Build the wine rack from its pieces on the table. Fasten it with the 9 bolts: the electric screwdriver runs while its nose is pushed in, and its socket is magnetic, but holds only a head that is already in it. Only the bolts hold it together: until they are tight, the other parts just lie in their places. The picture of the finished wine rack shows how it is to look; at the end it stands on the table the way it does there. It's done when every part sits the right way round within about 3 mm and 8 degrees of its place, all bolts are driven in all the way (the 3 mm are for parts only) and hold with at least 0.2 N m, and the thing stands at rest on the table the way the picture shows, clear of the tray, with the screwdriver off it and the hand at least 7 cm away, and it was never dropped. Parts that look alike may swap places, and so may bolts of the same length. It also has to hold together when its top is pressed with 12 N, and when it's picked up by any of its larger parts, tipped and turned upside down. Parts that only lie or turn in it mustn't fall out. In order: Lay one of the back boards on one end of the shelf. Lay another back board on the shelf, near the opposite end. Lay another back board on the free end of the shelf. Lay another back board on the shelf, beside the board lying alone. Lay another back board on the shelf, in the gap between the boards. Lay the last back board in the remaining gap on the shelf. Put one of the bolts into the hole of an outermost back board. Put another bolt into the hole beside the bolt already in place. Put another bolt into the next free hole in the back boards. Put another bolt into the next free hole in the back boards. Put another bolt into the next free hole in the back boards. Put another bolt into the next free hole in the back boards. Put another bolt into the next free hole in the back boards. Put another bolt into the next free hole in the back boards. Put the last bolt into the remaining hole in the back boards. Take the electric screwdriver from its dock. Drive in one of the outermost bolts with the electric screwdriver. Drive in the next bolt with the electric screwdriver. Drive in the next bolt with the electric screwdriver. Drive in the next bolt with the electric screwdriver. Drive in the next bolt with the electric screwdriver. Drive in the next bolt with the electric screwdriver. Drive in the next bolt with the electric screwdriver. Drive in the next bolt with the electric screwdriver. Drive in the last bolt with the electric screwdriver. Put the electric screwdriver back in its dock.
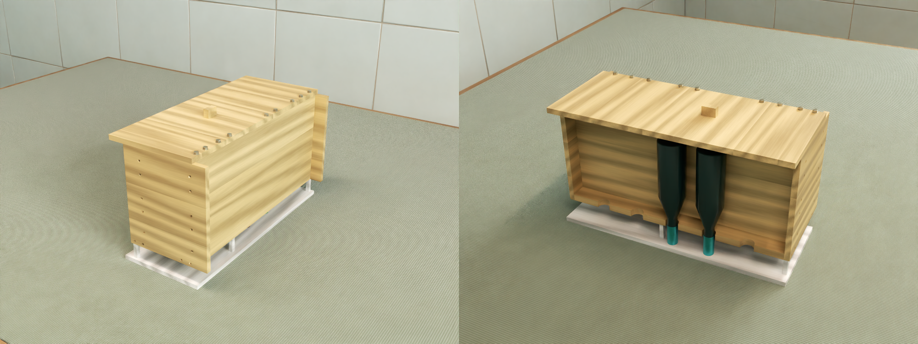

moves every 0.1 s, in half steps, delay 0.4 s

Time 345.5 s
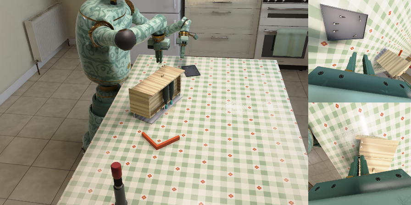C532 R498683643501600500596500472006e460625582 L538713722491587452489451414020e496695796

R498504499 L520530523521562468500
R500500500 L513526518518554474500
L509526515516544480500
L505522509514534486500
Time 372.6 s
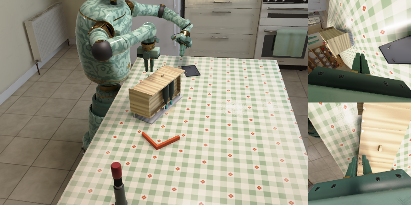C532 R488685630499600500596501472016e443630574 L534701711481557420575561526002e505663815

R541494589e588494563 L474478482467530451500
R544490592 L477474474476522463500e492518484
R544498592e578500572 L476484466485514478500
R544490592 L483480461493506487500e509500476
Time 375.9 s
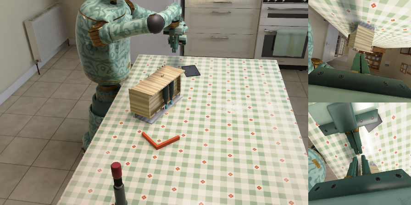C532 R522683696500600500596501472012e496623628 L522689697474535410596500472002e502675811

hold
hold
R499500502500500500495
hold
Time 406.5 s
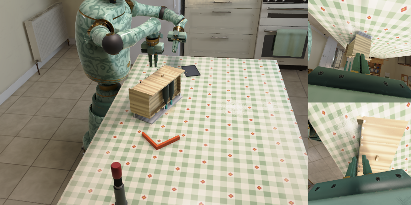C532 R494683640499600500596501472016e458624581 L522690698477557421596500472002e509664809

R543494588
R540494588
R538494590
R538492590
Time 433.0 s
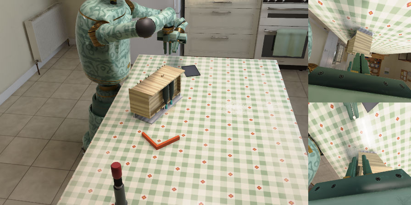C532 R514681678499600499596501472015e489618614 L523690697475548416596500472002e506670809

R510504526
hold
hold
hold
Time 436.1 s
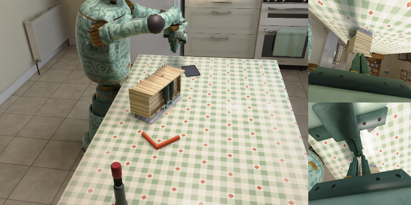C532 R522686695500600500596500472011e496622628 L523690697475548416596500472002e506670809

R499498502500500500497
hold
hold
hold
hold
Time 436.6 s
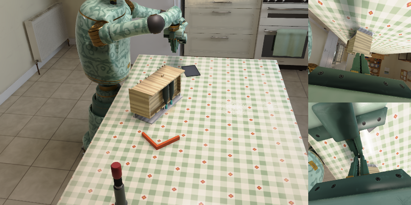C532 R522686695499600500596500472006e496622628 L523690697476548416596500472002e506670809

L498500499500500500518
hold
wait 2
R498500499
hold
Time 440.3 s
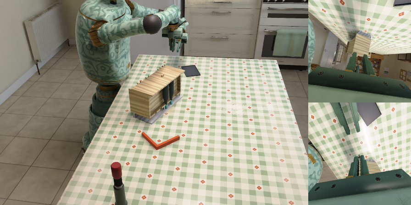C532 R518682681500600500596500472006e489619612 L525692705476547415596500472020e502670815

R457500407
R454500407
R451500407
R449500410
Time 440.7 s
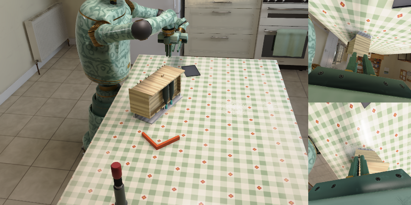C532 R511682660500600501596500472006e475620594 L525692706475547415596500472020e502670815

R446500414
R443500414
R441500414
R437500416e388534470
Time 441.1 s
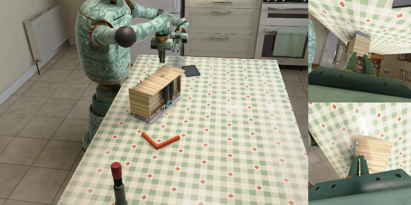C532 R501682640500600501596500472006e456622580 L525692706475547415596500472020e502670815

R435500418
R433500421
R433502424
R441502430
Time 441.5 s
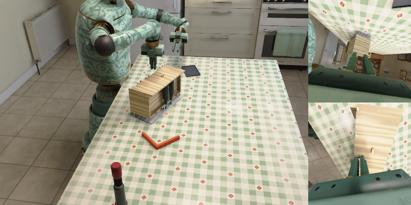C532 R489682622500600501596500472006e432629572 L525692706475547415596500472020e502669815

R447502438
R459508455
R474512472
R488514486
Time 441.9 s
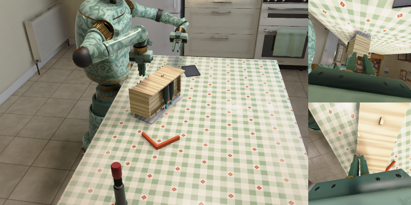C532 R475682605501600501596500472006e410643571 L525692706475547415596500472020e501669814

R497512495
R500506500
hold
R500500500
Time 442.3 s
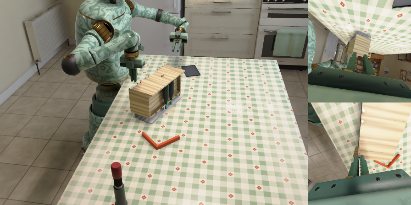C532 R467684597500600501596500472006e401648574 L525692706475547415596500472020e501669814

hold
hold
hold
hold
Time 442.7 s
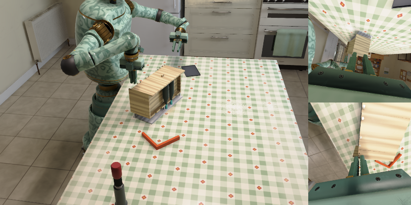C532 R467686596500600500596500472006e401648574 L525692706475548416596500472020e501669814

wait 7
R499504502
R499512502
R500514500
R500512500
R500508500
R498504499
R498504499
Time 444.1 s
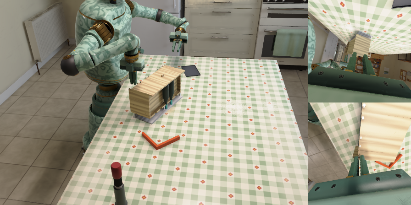C532 R468688597500600500596500472006e401648574 L525692706475548416596500472020e501669814

R497504500
R499504502
hold
hold
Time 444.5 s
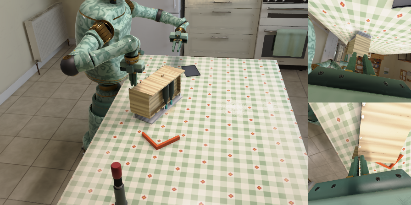C532 R468689596500600500596500472006e400649574 L525692706475548416596500472020e501669814

hold
hold
hold
R500500500
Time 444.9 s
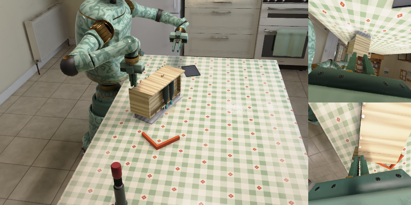C532 R467690596500600500596500472006e400649574 L525692706475548416596500472020e501669814

R500502500
R500504500
R497504500
R497502500
R500502500500500500504
hold
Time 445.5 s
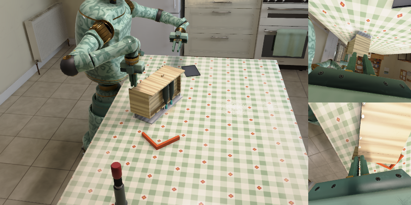C532 R468690596500600500596500472006e400649574 L525692706475548416596500472020e501669814

hold
hold
R499498502
Re499510502
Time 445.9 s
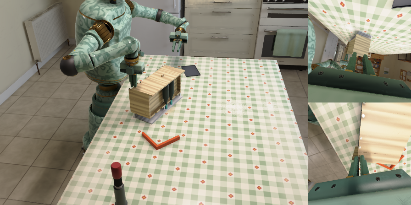C532 R468691596500600500596500472010e400649574 L525692706475548416596500472020e501669814

hold
hold
R498498499500500500500
R500492500
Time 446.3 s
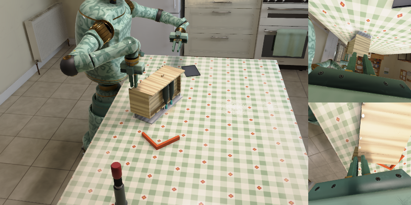C532 R467691596499600500596501472010e400650574 L525692706475548416596500472020e501669814

R499488502
R499484502
R500476500
R500464500
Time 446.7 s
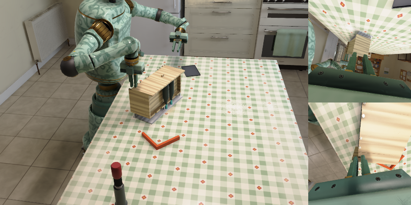C532 R468691596500600500596500472010e400650574 L525692706475547416596500472020e501669814

R499456502
R500456500
R500464500
hold
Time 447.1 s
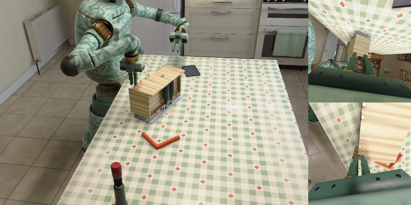C532 R468686596500600500596500472010e401648574 L525692706475548416596500472020e501668814

hold
hold
hold
R500498500
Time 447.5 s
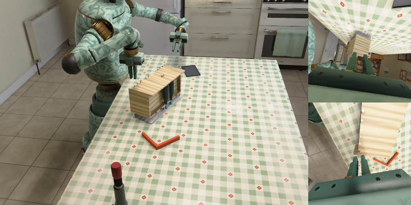C532 R468678597500600500596500472010e403646573 L525692706475547415596500472020e501668814

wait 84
L499496502
L500480510
L500468523504500498500
L501472550518500494500
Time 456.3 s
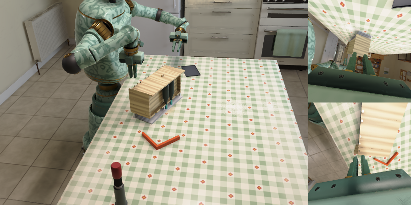C532 R468678597500600500596500472010e403646573 L525692706475548416596500472020e501668814

L503480577533500491500
L503486592539500490500
L501488598539502490500
L499488601540502491500
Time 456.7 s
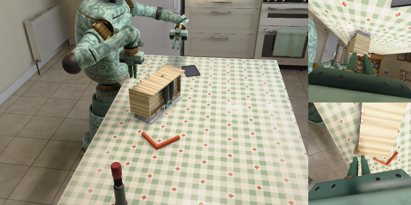C532 R468678596500600500596500472010e403646573 L525687711477553418596500472020e500663818

L500486602540500491500
L502486604540500488500
L503486602540502488500
L503486602540502491500
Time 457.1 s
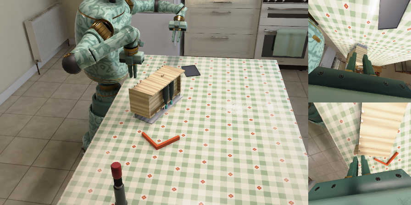C532 R468678597500600500596500472010e403646573 L526684732482575437596500472020e496652826

L504486603540500491500
L503484605542500490500
L502482604539500490500
L502484594535500492500
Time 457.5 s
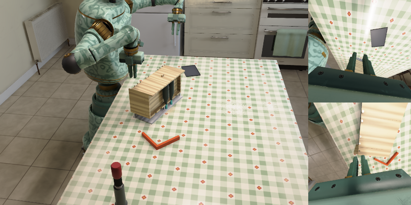C532 R468678597500600500596500472010e403646573 L527681754489591461596500472020e489644832

L503486579531500494500
L504490559525500494500
L503494541518502497500
L500498523
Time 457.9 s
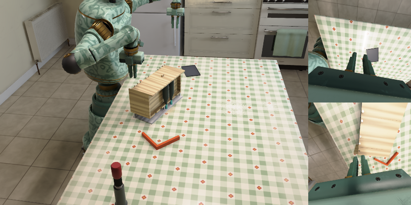C532 R468678597500600500596500472010e403646573 L528678775497599486596499473020e483640836

L499500507503500500500
hold
hold
hold
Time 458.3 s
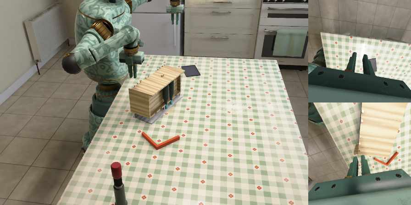C532 R468678597500600500596500472010e403646573 L529676785500600499596500472020e481639837

B500496500
B500490500
B500482500
B500474500
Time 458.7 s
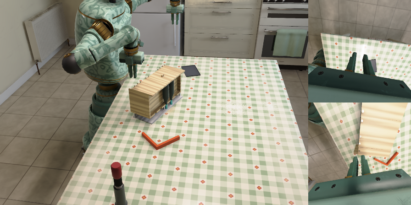C532 R468678597500600500596500472010e403646573 L529677785500600499596500472020e481639837

B501466500
L498498499 B501460500
B501455500
B501450500
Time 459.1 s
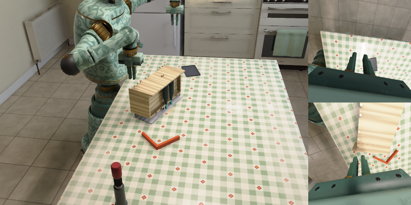C532 R466678590500600500596500472010e402646566 L527677778500600499596500472020e480639830

B500446500
B500443500
B501441500
B501441500
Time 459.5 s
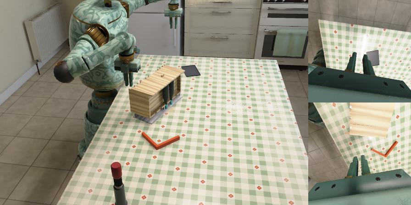C532 R463678570500600500596500472010e399646547 L524677759500600499596500472020e476639811

B501443500
B501445500
B501448500
B501452500
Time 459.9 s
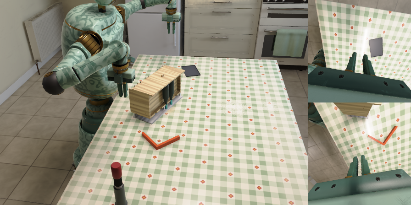C532 R458678545500600500596500472010e394646522 L520677734500600500596500472020e472639786

B500458500
B500464500
B501471500
B501478500
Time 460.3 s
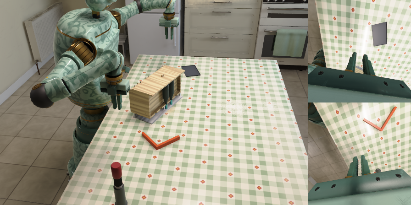C532 R455678523500600500596500472010e390646500 L516676711500600500596500472020e468639764

B500486500
hold
hold
hold
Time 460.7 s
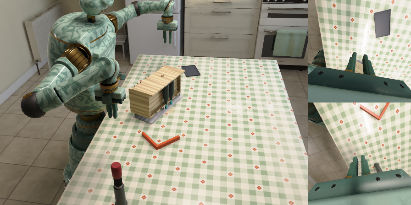C532 R452678510500600500596500472010e388646487 L513676698500600500596500472020e466639751

hold
hold
hold
hold
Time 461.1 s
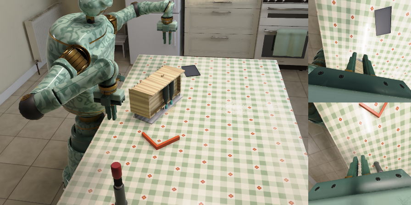C532 R452678509500600500596500472010e388646485 L513677698500600499596500472020e465639750

hold
hold
hold
hold
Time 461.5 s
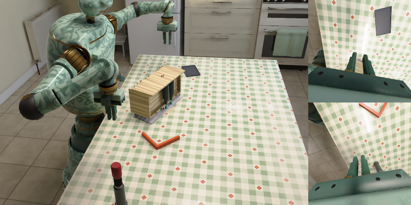C532 R452678509500600500596500472010e388646485 L513676697500600499596500472020e465639750

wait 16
R500500500500500500510
R500500490500510500500
R503500477500522500526
R504500460500538500500
R508502445500550500528
R510502433500562500500
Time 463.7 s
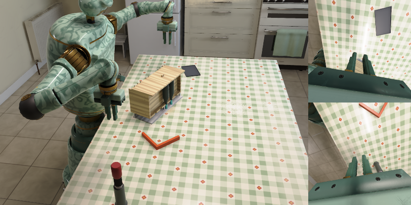C532 R452678508500600500595500469020e387646486 L513677697500600499596500472020e465639750

R510502426498568499500
R511502422497572500500
R511504422497572500500
R513504423498572499500
